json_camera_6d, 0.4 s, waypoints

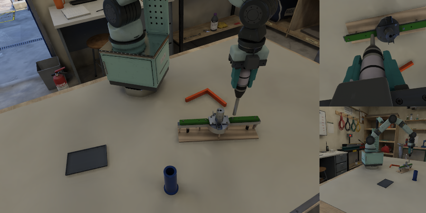R 261 -76 683, 7 73 68, -100 5 5, 37. Camera 670, -7 -73 -68
{"arm": {"position": [0.261, -0.076, 0.683], "rotation": [-0.004, 0.679, -0.735, -0.997, 0.050, 0.052], "gripper": 0.037}}

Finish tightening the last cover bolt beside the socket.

{"arm": {"position": [0.261, -0.075, 0.687], "rotation": [-0.006, 0.682, -0.731, -0.998, 0.047, 0.052], "gripper": 0.027}}
